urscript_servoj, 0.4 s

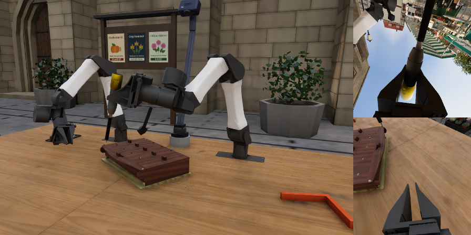R joints -27 10 125 36 39 95, 406 -295 89, 44 65 -63, 86 -50 9, 16. L joints 29 16 113 -59 46 18, 450 -58 274, 27 -93 24, 96 26 -6, 29. Camera 1119 433 368, -91 -37 -19, -38 93 1
servoj([-0.4649, 0.1690, 2.1856, 0.6291, 0.6891, 1.6597]) # right
rq_move(201) # right
servoj([0.5001, 0.2858, 1.9658, -1.0223, 0.8092, 0.3061]) # left
rq_move(157) # left

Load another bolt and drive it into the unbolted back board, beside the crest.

servoj([-0.6842, 0.1295, 2.1855, 0.6748, 0.8531, 1.6059]) # right
servoj([0.3514, 0.0258, 2.1709, -0.8304, 0.7116, 0.1149]) # left
rq_move(172) # left
